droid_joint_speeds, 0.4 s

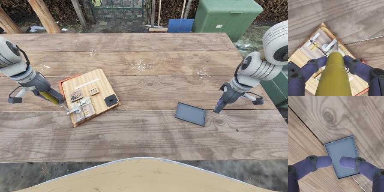R joints 104 48 -115 117 -73 1 17, 339 -319 117, -1 0 -100, -77 64 0, 11, tips 0 -14 130, 0 13 131. L joints 118 54 -125 113 -71 8 46, 353 371 150, 0 -1 -100, 18 98 -1, 22, tips 0 18 145, 0 -20 146. Torso joints 492. Base. Head 0 57. Camera 92 0 587, 54 0 -84, 0 -100 0

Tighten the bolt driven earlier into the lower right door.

[0.00, 0.00, 0.00, 0.00, 0.00, 0.00, 0.00, 0.91, 0.000, 0.000, 0.000, 0.000, 0.000, 0.000, 0.00, 0.01, 0.01, 0.04, 0.00, -0.02, 0.03, 0.95, 0.000, 0.000, 0.000, 0.000, 0.000, 0.000, 0.000, 0.000, 0.000, 0.000, 0.00, 0.00]
